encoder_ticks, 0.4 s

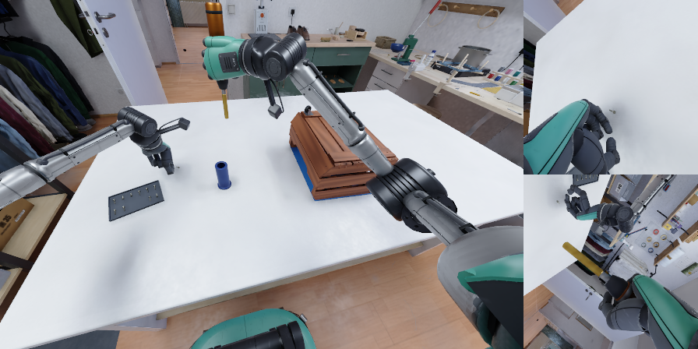R joints 67 29 -39 101 45 -47 -78, 682 -43 1104, 99 1 -13, -3 99 -15, 0, tips 35 63 103, 20 37 68, 5 36 68, -9 32 64, -22 31 62. L joints 82 30 -77 67 60 -76 50, 634 166 785, -33 -6 -94, -92 -19 34, 0, tips 17 -36 106, 18 -58 108, 6 -43 75, -10 -40 66, -21 -39 60. Torso joints 198. Base. Head -14 37. Camera 163 -21 1243, 65 -19 -74, -23 -97 4
2813,2373,1601,3202,2554,1511,1165,0,35,63,103,20,37,68,5,36,68,-9,32,64,-22,31,62,2976,2387,1174,2810,2733,1187,2612,0,17,-36,106,18,-58,108,6,-43,75,-10,-40,66,-21,-39,60,198,0,0,2048,1892,2473

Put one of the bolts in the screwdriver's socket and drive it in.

2815,2372,1601,3202,2557,1506,1167,0,34,65,102,21,45,55,5,46,59,-10,43,52,-23,42,49,2933,2380,1270,2690,2914,1310,2155,0,17,-36,106,18,-58,108,6,-43,75,-10,-40,66,-22,-39,59,198,0,0,2048,1892,2473
